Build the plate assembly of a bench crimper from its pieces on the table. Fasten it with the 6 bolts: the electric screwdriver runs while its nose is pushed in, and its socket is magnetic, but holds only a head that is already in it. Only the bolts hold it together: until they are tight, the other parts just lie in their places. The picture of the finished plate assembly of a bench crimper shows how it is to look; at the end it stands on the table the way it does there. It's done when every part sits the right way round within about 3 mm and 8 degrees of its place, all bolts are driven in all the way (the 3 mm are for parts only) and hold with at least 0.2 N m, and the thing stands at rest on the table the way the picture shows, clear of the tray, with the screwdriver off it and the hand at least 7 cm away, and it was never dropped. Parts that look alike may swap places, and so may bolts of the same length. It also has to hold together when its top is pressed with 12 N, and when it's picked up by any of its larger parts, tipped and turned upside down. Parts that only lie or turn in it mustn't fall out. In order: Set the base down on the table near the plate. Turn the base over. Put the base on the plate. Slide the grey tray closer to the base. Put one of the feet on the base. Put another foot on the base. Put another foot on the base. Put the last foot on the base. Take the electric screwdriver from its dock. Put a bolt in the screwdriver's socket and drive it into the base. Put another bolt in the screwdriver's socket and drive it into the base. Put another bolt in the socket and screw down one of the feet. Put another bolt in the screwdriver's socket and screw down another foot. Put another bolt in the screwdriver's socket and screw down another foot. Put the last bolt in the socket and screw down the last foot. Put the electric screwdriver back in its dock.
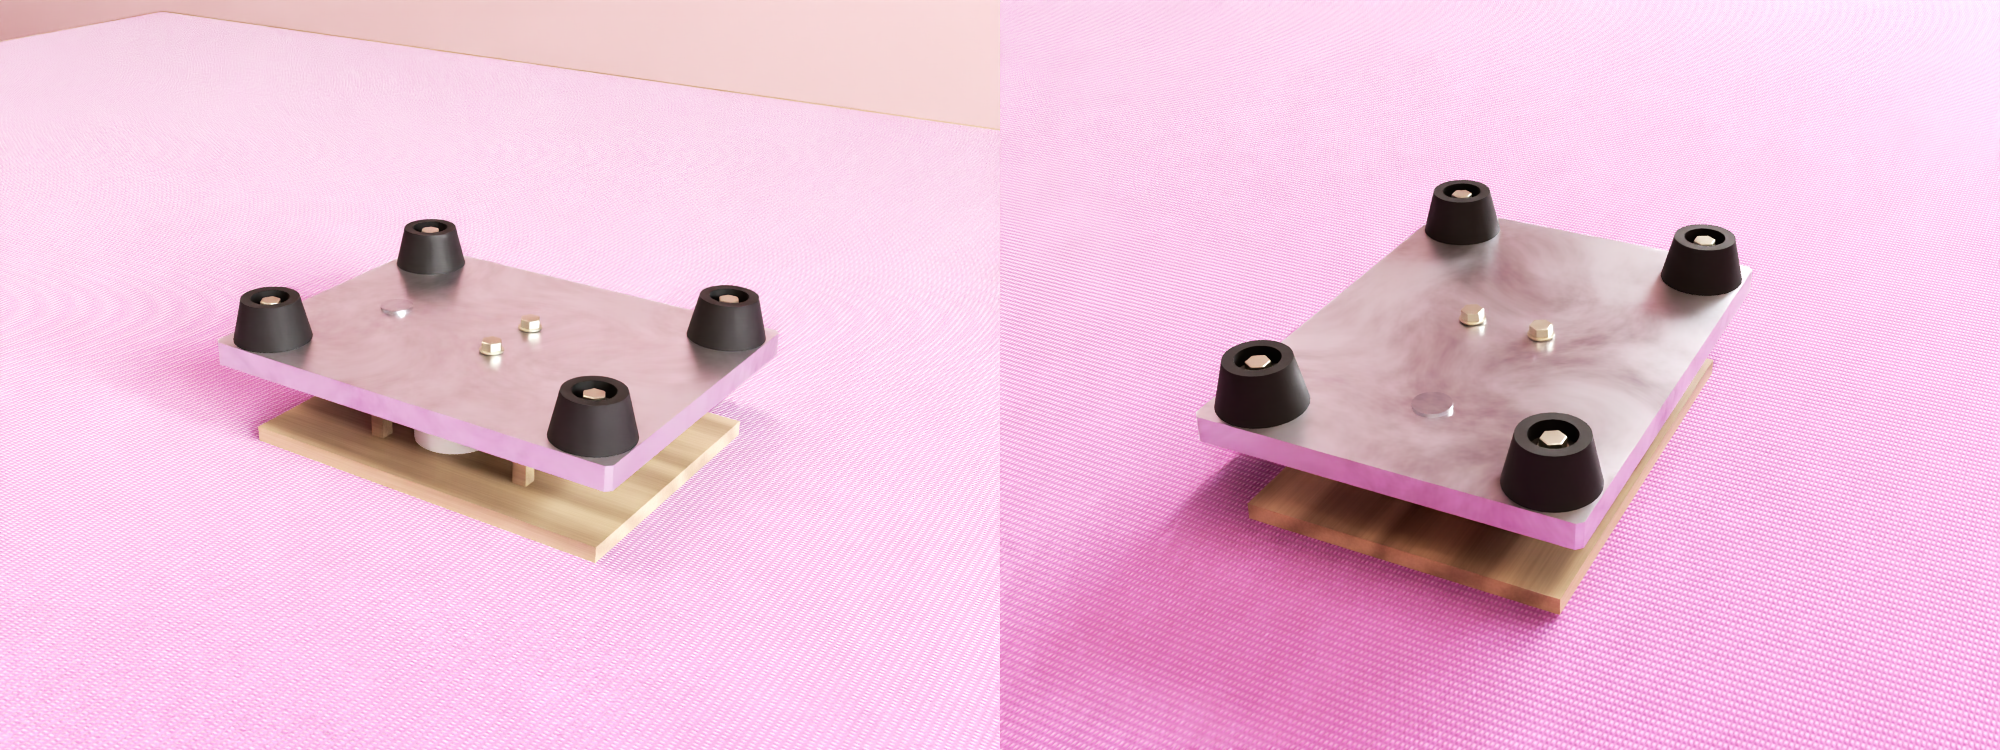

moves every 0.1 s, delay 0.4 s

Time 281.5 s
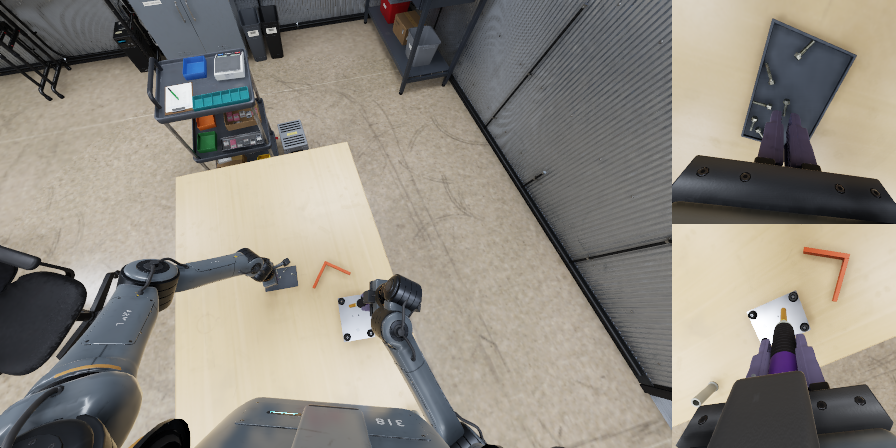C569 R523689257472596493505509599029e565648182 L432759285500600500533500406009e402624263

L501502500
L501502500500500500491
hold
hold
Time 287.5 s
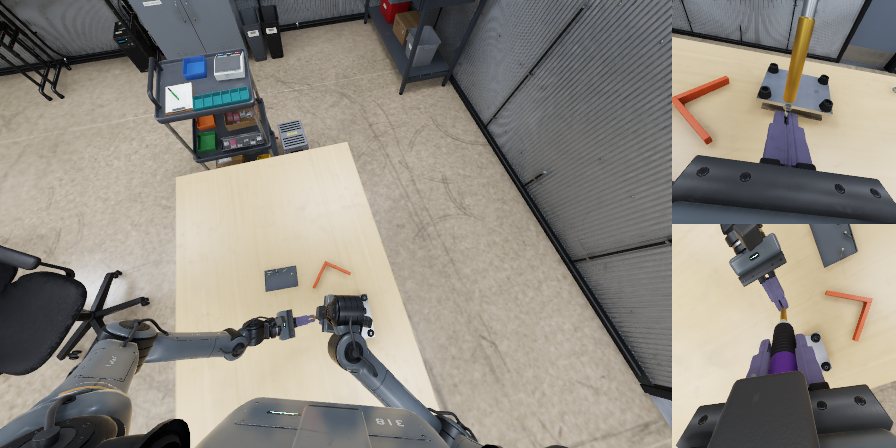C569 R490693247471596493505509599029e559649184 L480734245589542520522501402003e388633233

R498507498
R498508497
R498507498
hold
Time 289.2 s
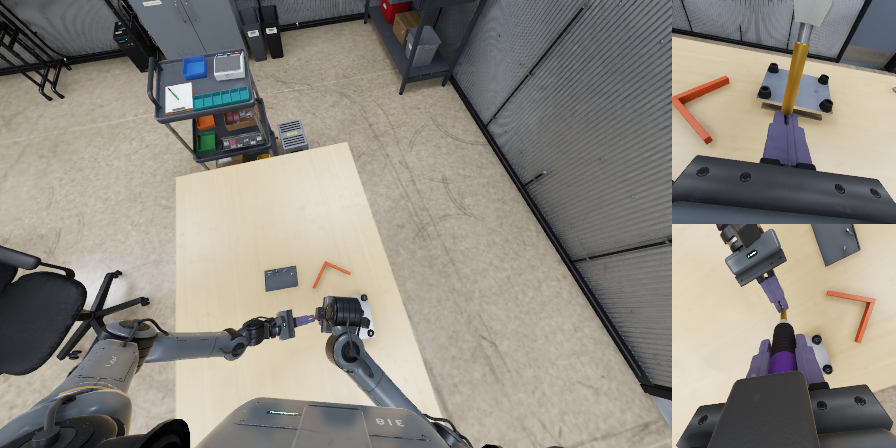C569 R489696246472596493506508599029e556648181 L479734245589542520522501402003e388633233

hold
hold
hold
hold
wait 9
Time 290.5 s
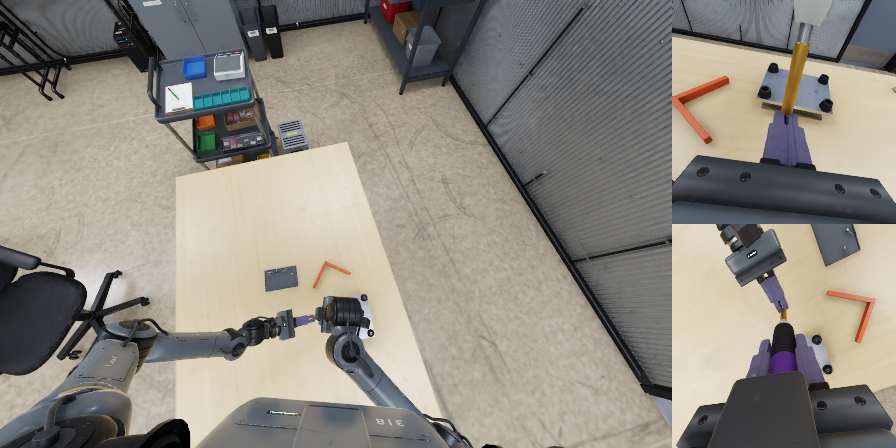C569 R489696246472596494505508599029e556648181 L479734245589542520522501402003e388633233

hold
hold
hold
hold
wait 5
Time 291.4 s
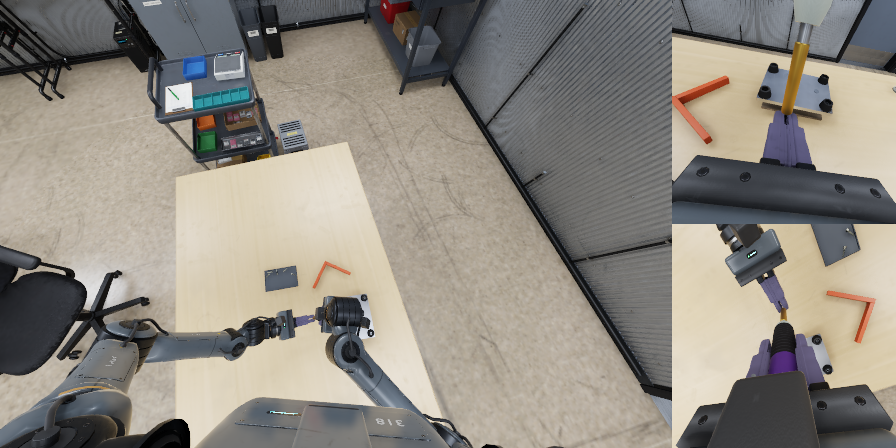C569 R489696246472596493506508599029e556648181 L479734245589542520522501402003e388633233

hold
hold
hold
hold
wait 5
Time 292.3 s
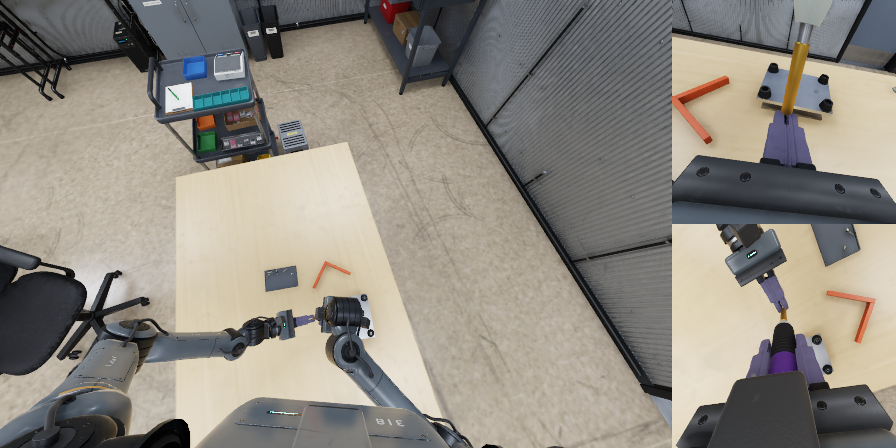C569 R489696246472596494505508599029e556648181 L479734245589542520522501402003e388633233

L500500500500500500515
hold
hold
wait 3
L500500500
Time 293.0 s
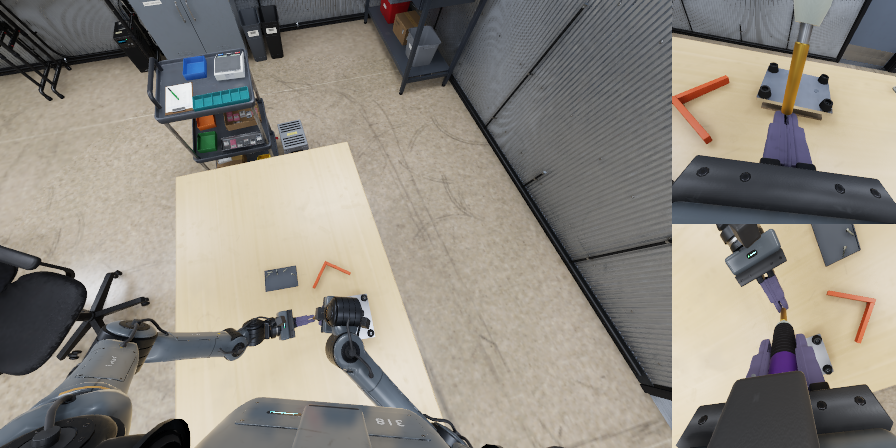C569 R489696246472596493506508599029e556648181 L479734245589542520522501402003e388633233

hold
hold
hold
hold
hold
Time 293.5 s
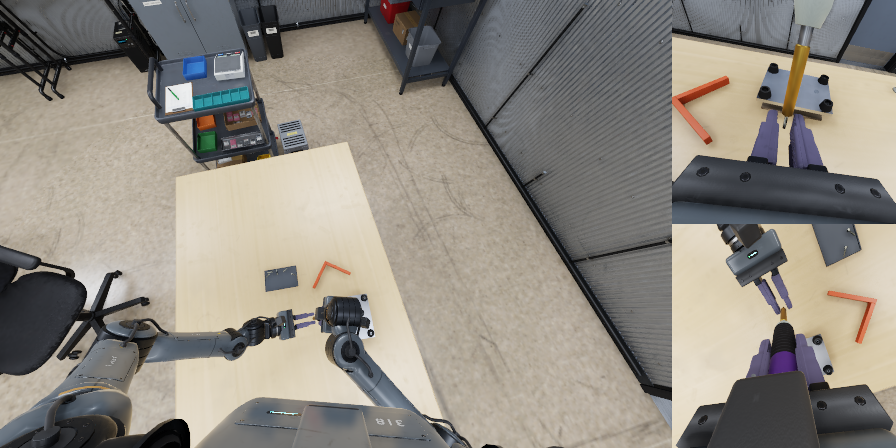C569 R489697246472596493505509599029e555648181 L480734245589542520522501402018e388633233

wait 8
R501500500 L494498499
R502500500500500499500 L484493496
R503500500 L477492498492496500492
R505501501500500499500 L478496505479489500500
R506501500501500498500 L483501512469484501500
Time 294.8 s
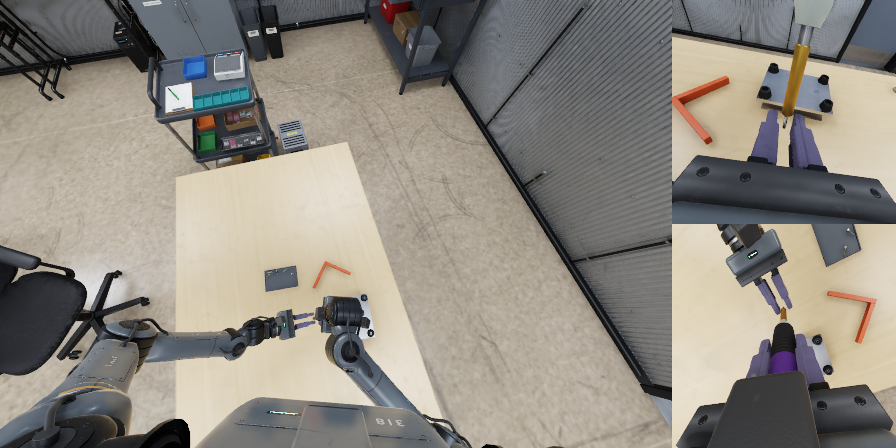C569 R489697246472596493505509599029e555648181 L479734245589542520522501402018e388633233

R507501501501500498500 L486504515464481502500
R507501501500500498500 L487505517462478502500
R506501499500500498500 L487505517462476502500
R508502499501500497500 L488505516463474503500
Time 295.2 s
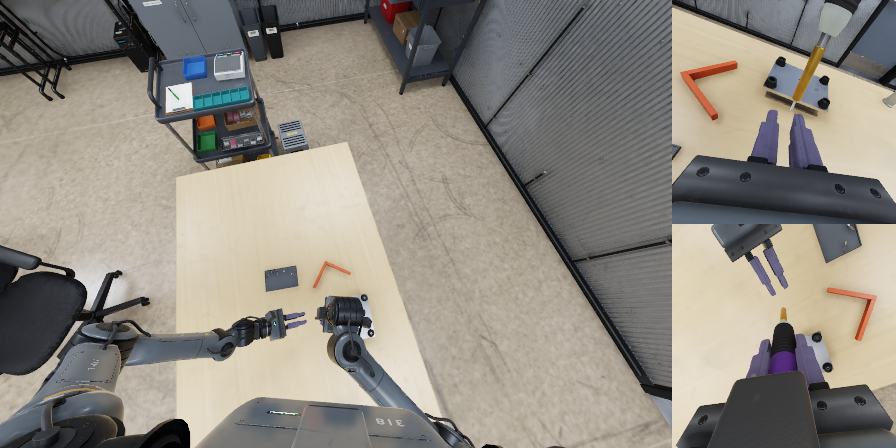C569 R491697246473596493506509599029e557648181 L470732246586547520532480408018e382628232

R508502500501500497500 L489505517465473503500e495493504
R509502501500500497500 L488505517466472503500
R508501500500500497500 L487504518466471503500
R509502500501500497500 L487504516467469503500
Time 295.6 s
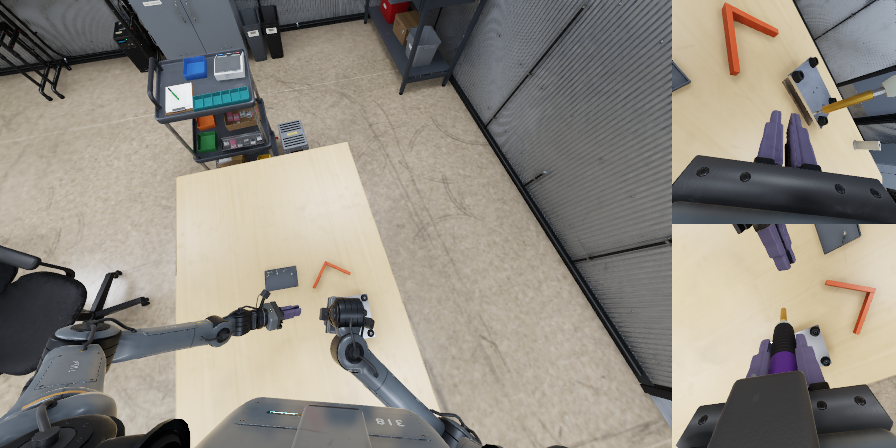C569 R494698246477597494506507600029e561649183 L464734253578560518559438449010e377623232

R509502500501500497500 L488505517469468504500
R509502499500500497500 L488506516470467504500
R510501501501500497500 L488505517472466505500
R510502500501500497500 L488505517473464505500
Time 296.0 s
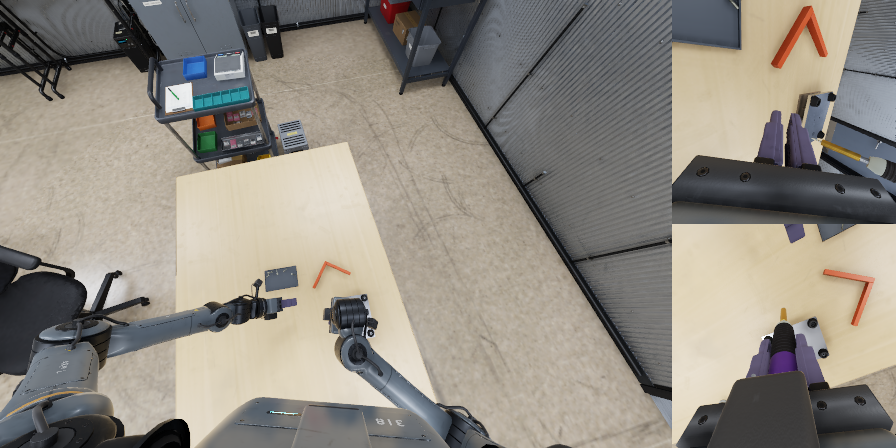C569 R498699246482598495506506600029e566649187 L459736261568572515570430514010e375621233

R509502500500500497500e511500510 L489504517474463505500
R509502500500500497500 L487504517475463505500
R509502501501500497500 L486504518477462505500
R510502501501500497500 L486505517479461506500
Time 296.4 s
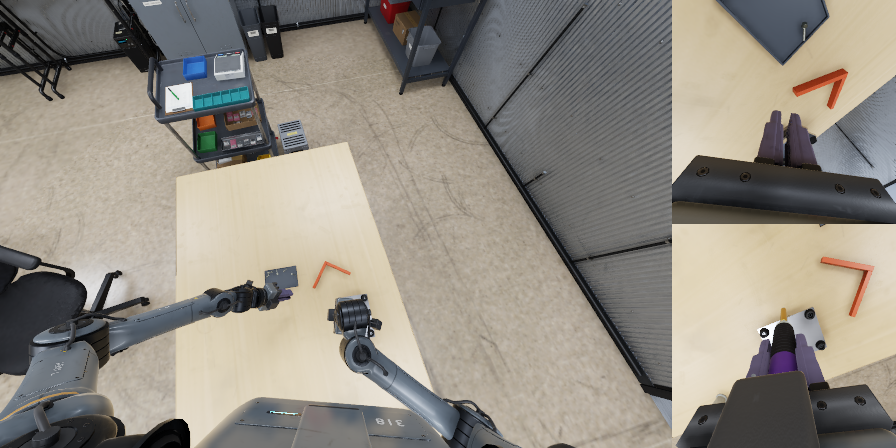C569 R502700246487599497506504600029e571649189 L453739268556582512550455574010e375621233

R509501501501500497500 L487505516480460507500e508506506
R508501500500500497500 L487504517482460506500
R508501500500500498500 L486504518484459507500
R507501499500500498500 L487504517485458507500
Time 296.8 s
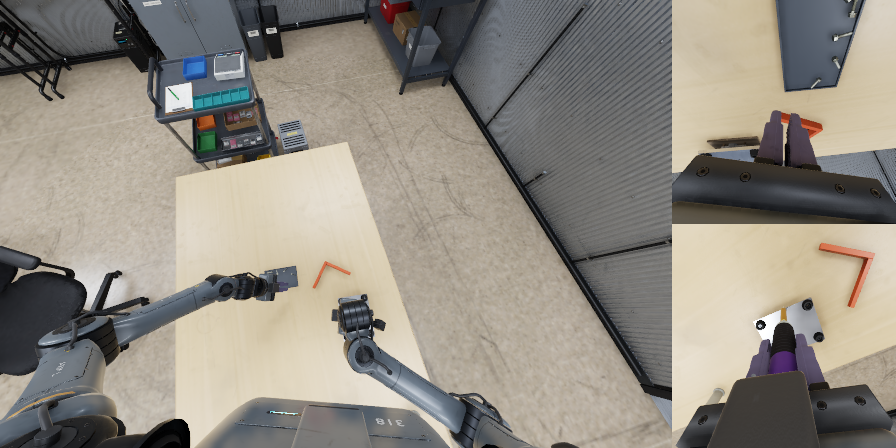C569 R506702246491600498507503600029e576649193 L447741276543590509500490599010e377622234

R507502499501500498500 L488504516486458507500
R507501501501500498500 L487503517488458508500
R505500500500500498500 L487503517490457509500
R504500500 L487503517492457509500
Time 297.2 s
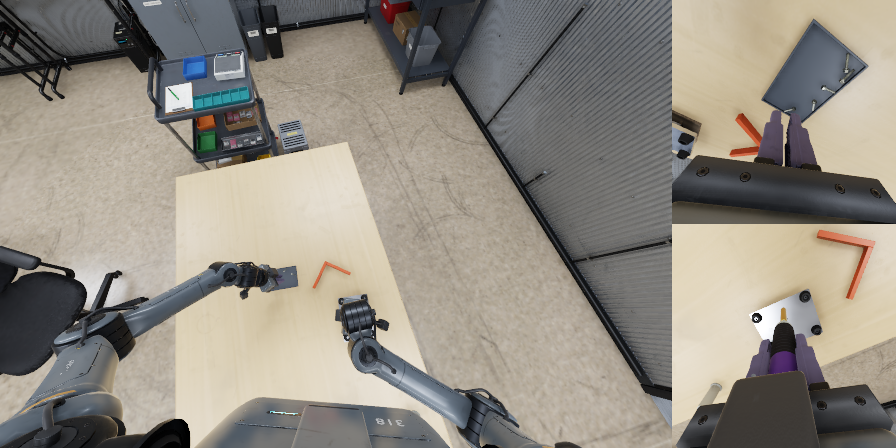C569 R510702246495600498507502600029e580649195 L440743283529595507441512580010e381626236

R504500500500500499500 L487503517493457509500
R503500500500500499500 L489503515495462508500e519508508
R503500501501500499500 L492503511497470506500
L495502507499481504500
